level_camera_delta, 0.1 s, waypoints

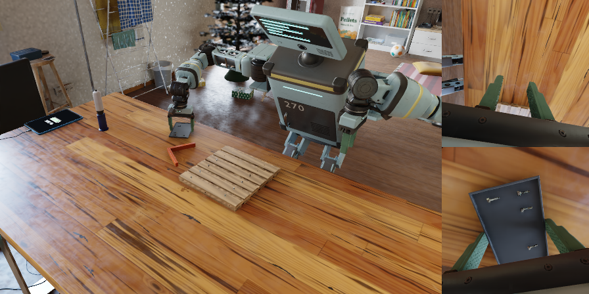R -188 797 1457, 0 100 0, -99 0 13, 96. L 402 551 898, 0 100 1, -63 1 -78, 41. Base. Camera 818, 0 53 85, 100 -1 0

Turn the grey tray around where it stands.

R500497500500431500490 L501500501501500501500 B501500500
